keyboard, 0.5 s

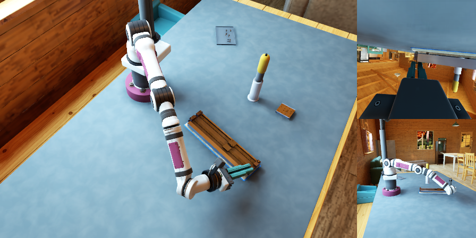R 238 901 474, 87 29 41, -44 3 90, 6. Camera 946, 0 80 61, 100 0 0

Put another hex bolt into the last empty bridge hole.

> z15
